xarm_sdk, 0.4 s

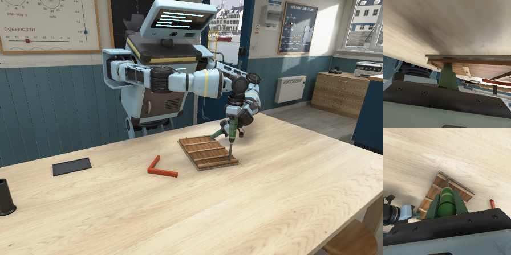R 563 73 931, 0 0 -100, 50 -86 0, 30. L 325 167 790, -55 -55 -63, 71 -70 0, 0. Base. Camera 1241 -632 1321, -76 54 -37, 57 82 3
right.set_servo_cartesian([563.2, 73.0, 930.8, 179.9, 0.3, 30.1])
right.set_gripper_position(231)
left.set_servo_cartesian([325.1, 167.3, 789.8, 179.9, 50.8, 45.1])
left.set_gripper_position(0)
base.move(0.0, 0.0, 0.0)

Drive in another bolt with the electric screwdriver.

right.set_servo_cartesian([563.2, 73.0, 923.8, 180.0, 0.2, 30.1])
right.set_gripper_position(2)
left.set_servo_cartesian([324.7, 168.3, 783.9, 180.2, 50.2, 45.3])
